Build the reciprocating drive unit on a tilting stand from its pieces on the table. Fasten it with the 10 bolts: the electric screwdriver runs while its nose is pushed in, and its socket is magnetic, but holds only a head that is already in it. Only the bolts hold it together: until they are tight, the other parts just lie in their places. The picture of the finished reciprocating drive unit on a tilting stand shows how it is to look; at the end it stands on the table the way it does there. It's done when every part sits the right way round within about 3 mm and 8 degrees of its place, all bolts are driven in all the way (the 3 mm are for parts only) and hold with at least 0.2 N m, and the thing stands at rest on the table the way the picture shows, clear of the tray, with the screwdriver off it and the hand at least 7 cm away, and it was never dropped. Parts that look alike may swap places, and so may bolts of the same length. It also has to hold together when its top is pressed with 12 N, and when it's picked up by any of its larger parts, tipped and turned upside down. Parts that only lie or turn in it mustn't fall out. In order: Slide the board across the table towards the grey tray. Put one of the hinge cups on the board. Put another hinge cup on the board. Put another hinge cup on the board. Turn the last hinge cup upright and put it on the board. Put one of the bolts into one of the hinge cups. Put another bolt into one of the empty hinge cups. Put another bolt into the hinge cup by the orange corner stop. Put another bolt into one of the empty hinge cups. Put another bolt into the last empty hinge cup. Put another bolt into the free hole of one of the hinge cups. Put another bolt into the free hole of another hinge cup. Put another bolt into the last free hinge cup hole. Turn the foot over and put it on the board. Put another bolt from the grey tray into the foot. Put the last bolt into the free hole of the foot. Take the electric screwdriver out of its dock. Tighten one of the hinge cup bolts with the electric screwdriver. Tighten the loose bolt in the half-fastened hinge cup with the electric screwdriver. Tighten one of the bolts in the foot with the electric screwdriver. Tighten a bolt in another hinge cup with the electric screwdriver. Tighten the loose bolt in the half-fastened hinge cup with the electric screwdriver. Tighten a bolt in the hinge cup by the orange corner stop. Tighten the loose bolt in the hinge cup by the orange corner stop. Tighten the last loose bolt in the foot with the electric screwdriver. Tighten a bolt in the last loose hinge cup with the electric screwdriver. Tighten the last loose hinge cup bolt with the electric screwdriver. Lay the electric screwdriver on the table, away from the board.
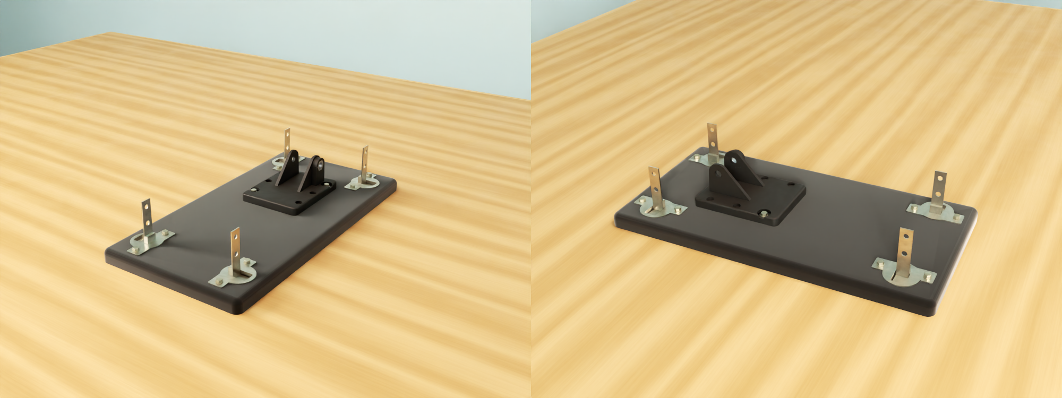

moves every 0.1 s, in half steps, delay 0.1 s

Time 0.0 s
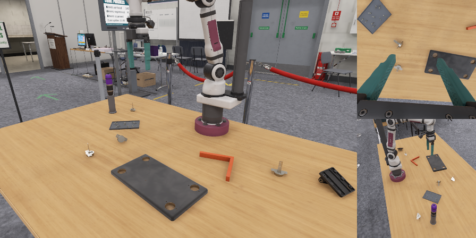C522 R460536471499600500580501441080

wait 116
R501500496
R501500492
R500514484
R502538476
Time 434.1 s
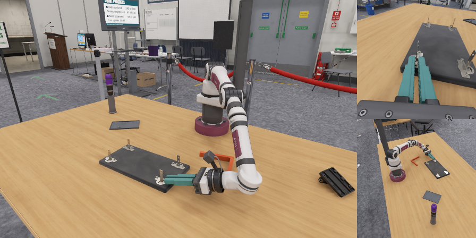C522 R491612397409526533535500594006

hold
hold
hold
hold
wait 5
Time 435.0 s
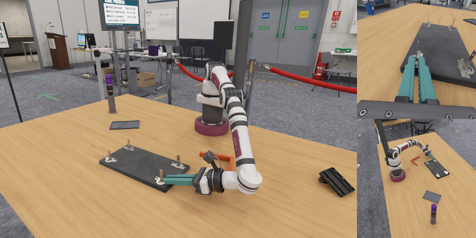C522 R491612397409526533535500594006

hold
hold
hold
hold
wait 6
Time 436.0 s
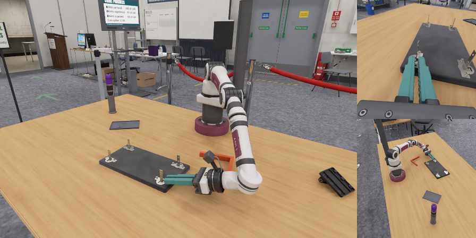C522 R491612397409526533535500594006

hold
hold
hold
hold
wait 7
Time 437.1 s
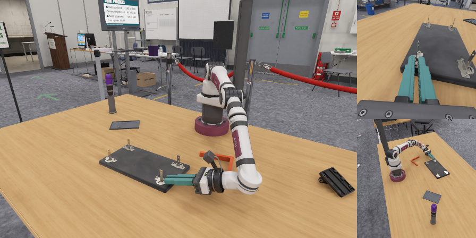C522 R491612397409526533535500594006

hold
hold
hold
hold
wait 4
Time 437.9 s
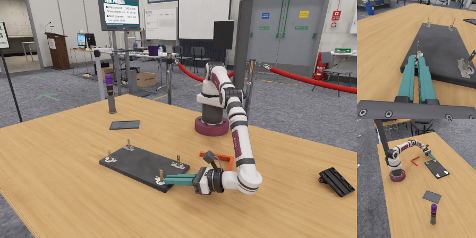C522 R491612397409526533534500594006

hold
hold
hold
hold
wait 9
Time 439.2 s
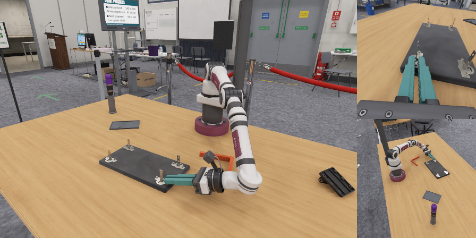C522 R491612397409526533534500594006

hold
hold
hold
hold
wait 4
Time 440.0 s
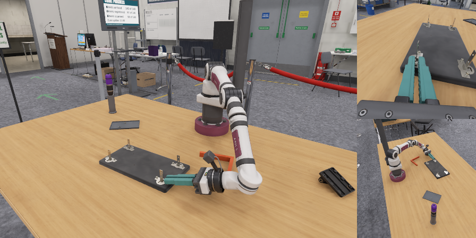C522 R491612397409526533534500594006

hold
hold
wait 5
R500502500500500498514
R500502500500500498505
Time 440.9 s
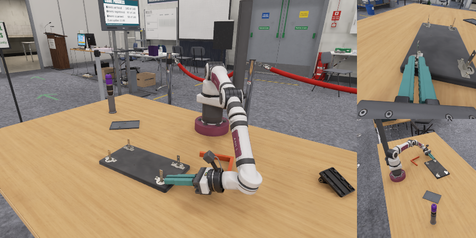C522 R491612397409526533534500594006

hold
hold
hold
hold
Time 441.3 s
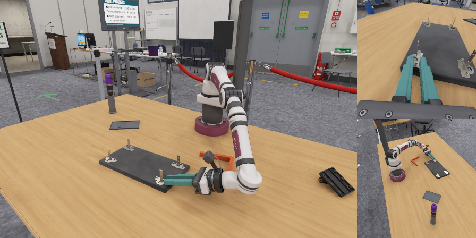C522 R491612397410527533534499594011

R500498500
R502480500
R506460501498500500540
R522446501496502497540
R542444502495504493540
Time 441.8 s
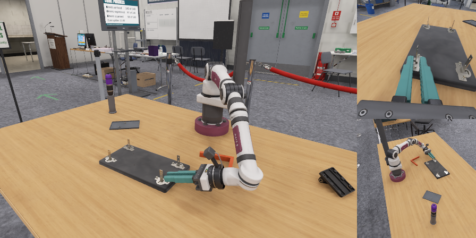C522 R491608397410527533534500594011

R568452504492508489540
R588464505486512484540
R598478506481514479528
R598488506477516474500
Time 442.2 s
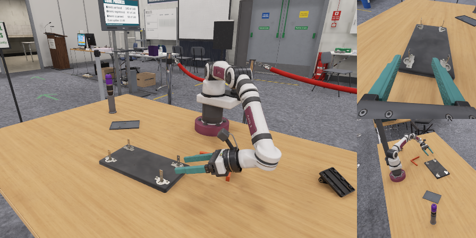C522 R505598397414537535539504592067

R598496504478516472500
R601500503478516472500
R600504505478516472500
R600508505478516472500
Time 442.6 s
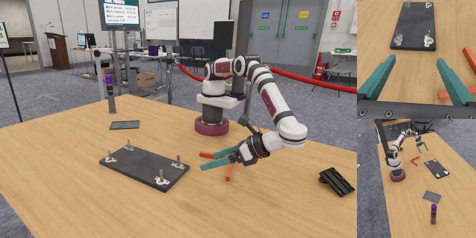C522 R526596398426558535549510586080

R603508503478516472500
R605504501476516472500
R605506501476516472500
R603508501478516472500
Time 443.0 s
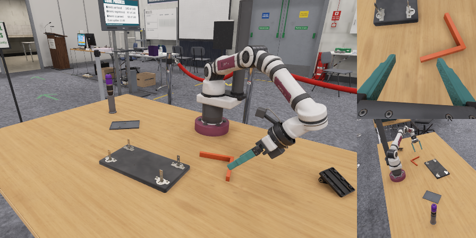C522 R548597398443576531561514578080

R603506501478516470500
R603504503478516470500
R607502502476514472500
R609502502476514472500
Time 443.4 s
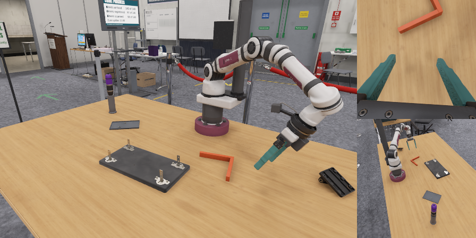C522 R570597399462590522572514568080

R607502500478516470500
R606502497478516470500
R608502496476514470500
R608504496476514472500
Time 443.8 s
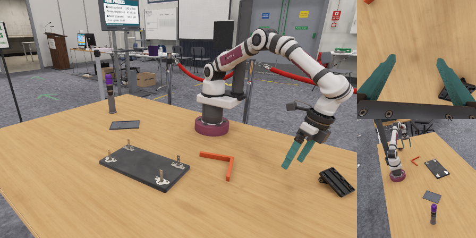C522 R592598399481598509581510558080

R609508498479514475500
R609518500483512477500
R591528499486508484500
R567536498492504489500
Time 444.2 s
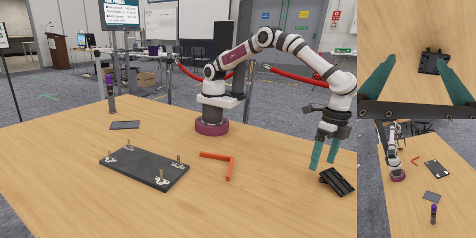C522 R615599399498600495587504549080

R541540498
R522538499499500496500
R510524499
R502508498498500498500
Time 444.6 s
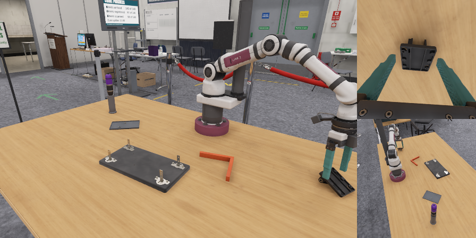C522 R624607399502600492588502547080

hold
hold
hold
hold
hold
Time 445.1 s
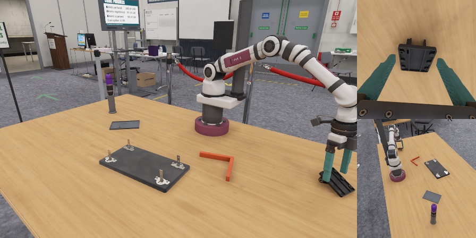C522 R625608399503600491588501547080

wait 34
R500504500
R500512502
R498516502
R498516500500500500460
R500512500500502500460
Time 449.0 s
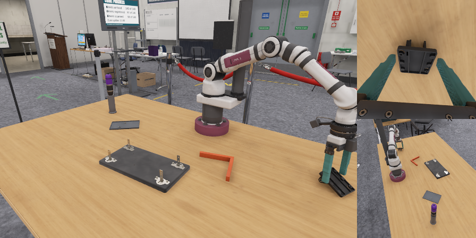C522 R625610399503600491588501547080

R500504500500502500460
R500500500500500500460
R500500500500498500490
R500500500500500500490
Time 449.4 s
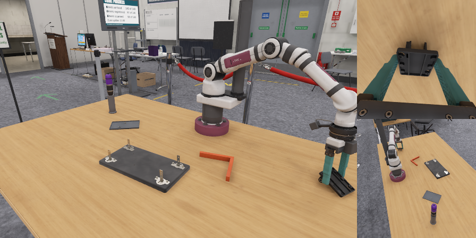C522 R624612399503600491589501546068

R500500500500500500490
hold
hold
hold
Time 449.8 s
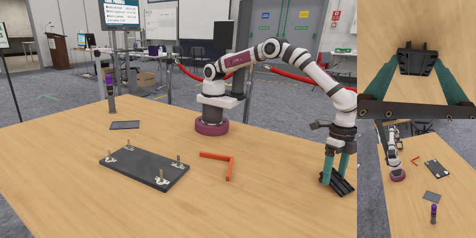C522 R624612399503600491588501547068

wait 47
R500494500
R500480500
R497472506
R487472516
R475478533
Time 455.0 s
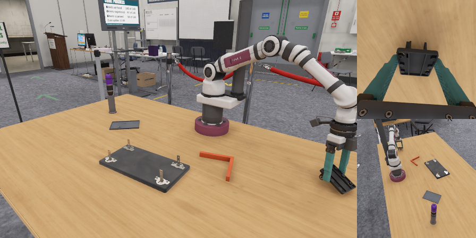C522 R624608399503600491588501547068

R460486553
R452494564
R447498569
R452504564
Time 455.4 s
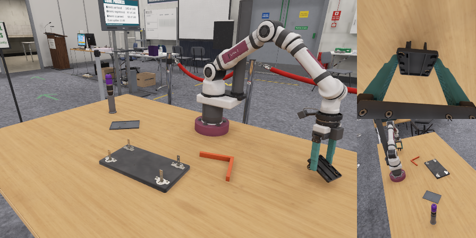C522 R617605409504599490588501547068

R460512551
R473520534
R485526518
R495522507
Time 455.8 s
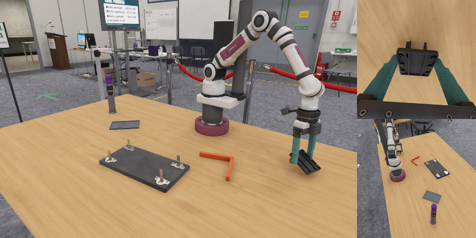C522 R608607420503600491588501547068

R498512502
hold
R500500500
hold
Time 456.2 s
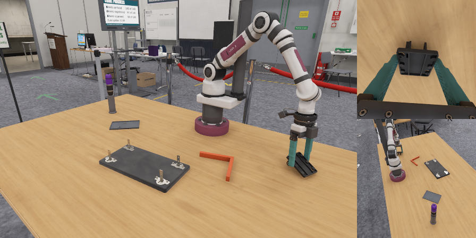C522 R607610421503600491588501547068

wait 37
R500502500
R500504498
R500504498
R500504500
R500506500
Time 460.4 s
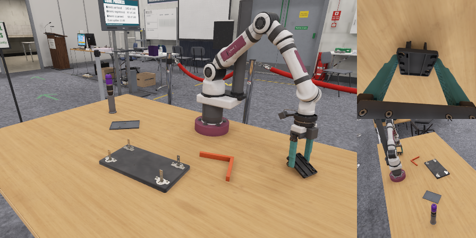C522 R608611421503600491588501547068

hold
R500502500
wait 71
R500502500500500500514
hold
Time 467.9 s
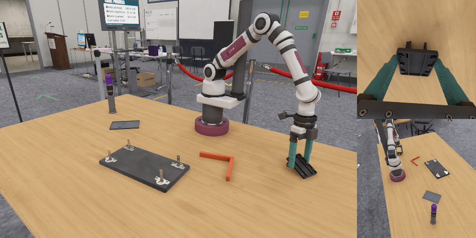C522 R608612421503600491588501547068

hold
hold
R500494500
R500482500
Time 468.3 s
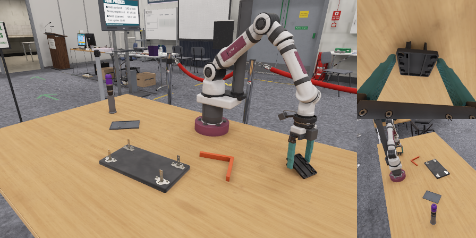C522 R608612421503600491588501547080

R500474500504500503500
R502472500511500506500
R502476498521500509500
R503482496526500514500
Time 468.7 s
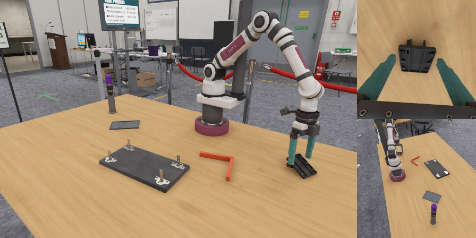C522 R608607421501600495588501547080

R503488494528500514500
R503494492528500514500
R503500492528500514500
R501502492526500514500
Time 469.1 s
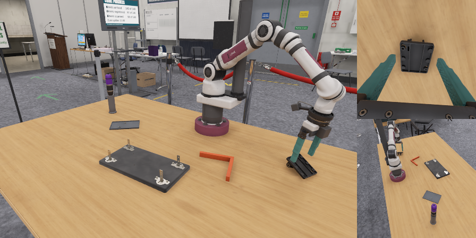C522 R608604419491598515588501547080

R501506494524500514500
R501510496525500512500
R500510498523500511500
R500512498519500511500
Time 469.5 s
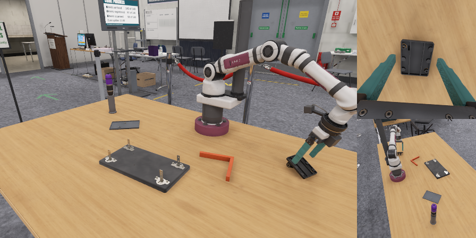C522 R609605418481592534588500547080

R500514500515500508500
R500520502510500503500
R500520500506500501500
hold
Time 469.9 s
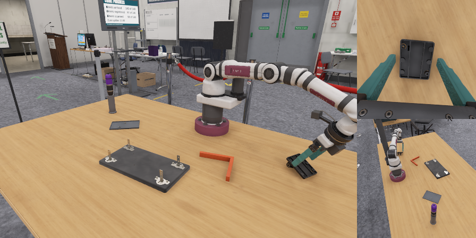C522 R609608418476587544588500547080

hold
hold
hold
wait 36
R500502502
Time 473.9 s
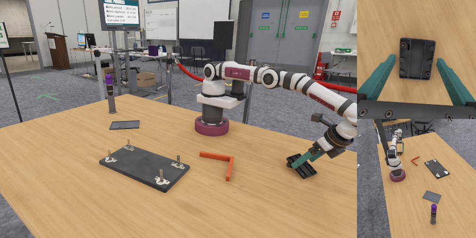C522 R609610418476586545588500547080

R500510500
R500518500
R498520500500500502500
R500516500500500502460
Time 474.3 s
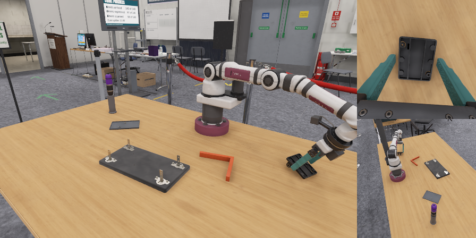C522 R609612418476586545588500547080

R500510498500500500460
R500504498500500500460
R500500500500500500460
R500500500500500500490
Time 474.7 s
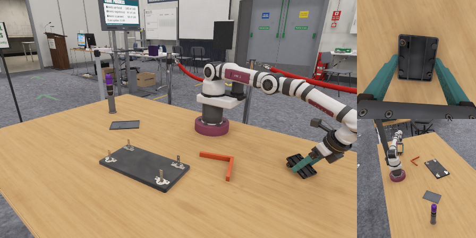C522 R609614418475586545588500547068

R500500500500500500490
R500500500500500500490
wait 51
R500498500
R500488500
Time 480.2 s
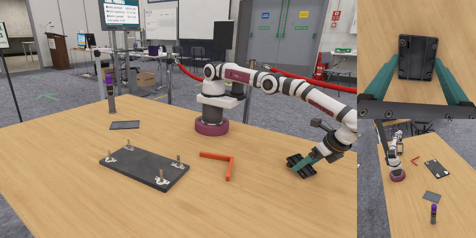C522 R609614418475586545588500547068

R500476500498500500500
R500472498490504503500
R499474496481512505500
R499480494473516506500
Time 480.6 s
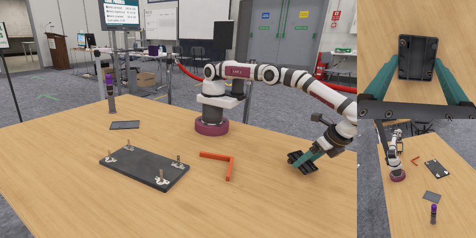C522 R609609418475588541589504545068

R501484494471518506500
R503486496469518506500
R503486496469518506500
R503486496471518508500
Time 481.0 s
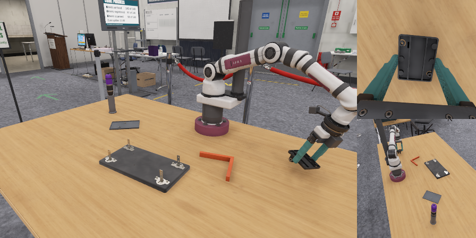C522 R609606417476594524594516530068

R503486494471518508500
R503488494469518508500
R501488496469518508500
R501486496471518506500
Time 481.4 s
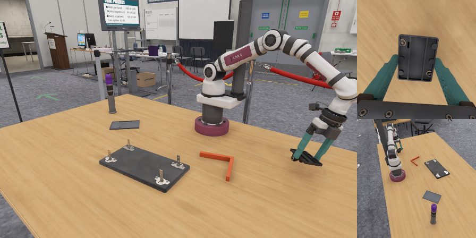C522 R609603416473596505596526512068

R500486498471518506500
R502486498471518508500
R504486499469518508500
R504488499469518508500
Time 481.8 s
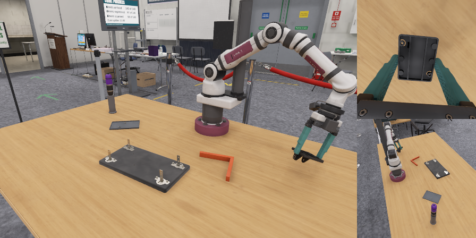C522 R609600415468594488595532493068

R506488501471518508500
R506490503471518508500
R506492503469518508500
R506496503469518508500
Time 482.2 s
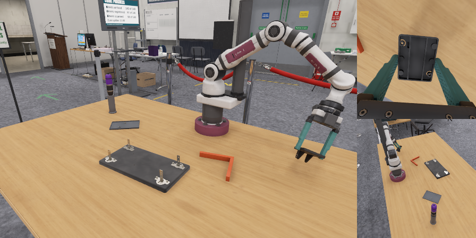C522 R610597416460587472590533473068

R506498503469518506500
R506500503469518506500
R504504503471518508500
R504504503471518508500
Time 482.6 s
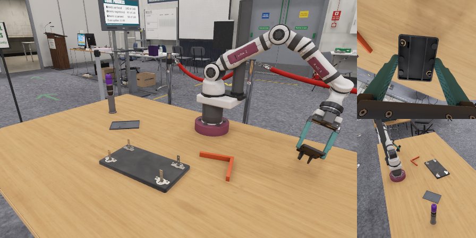C522 R611597416451577459584528453068

R504506503469518506500
R502506502469518506500
R500508502471518508500
R500508500471516508500
